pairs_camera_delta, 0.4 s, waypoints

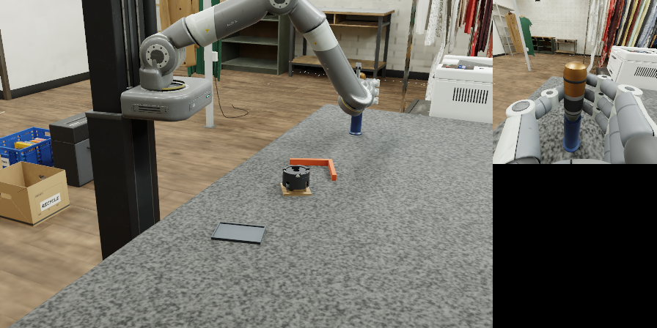R 409 -270 1850, 26 -24 93, 97 10 -24, 30, tips 0 -30 175, 30 23 178, 0 24 178, -30 25 177. Base. Camera 1339, 0 -93 -36

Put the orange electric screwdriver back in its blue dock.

position x=+0 y=+1 z=+1 rotation rx=-0.1 ry=+0.0 rz=+0.1 grip=+8 thumb thumb_x=+0 thumb_y=-4 thumb_z=+0 index index_x=+0 index_y=+4 index_z=+0 middle middle_x=+0 middle_y=+4 middle_z=+0 ring ring_x=+0 ring_y=+4 ring_z=+0 | base forward=+0 left=+0 turn_left=+0.0
